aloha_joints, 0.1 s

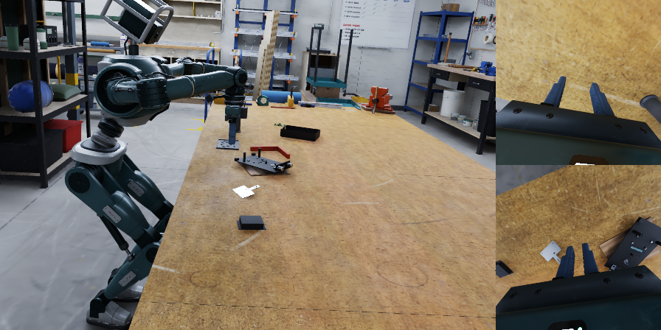R joints 103 57 -93 106 -81 96 -131, 440 -270 143, 0 0 -100, 0 100 0, 16. L joints 110 80 -117 55 -83 86 -10, 380 682 63, 0 1 -100, 27 -96 -1, 46. Torso joints 258. Base. Camera 547 -1717 511, -3 95 -30, 100 5 6
[1.920, 1.395, -2.045, 0.959, -1.453, 1.501, -0.177, 0.42, 1.802, 1.002, -1.615, 1.845, -1.412, 1.683, -2.292, 0.15, 0.258, 0.000, 0.000, 0.000]

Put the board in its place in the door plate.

[1.923, 1.397, -2.044, 0.963, -1.456, 1.503, -0.174, 0.42, 1.801, 1.003, -1.616, 1.844, -1.413, 1.682, -2.294, 0.15, 0.258, -0.001, 0.023, -0.042]
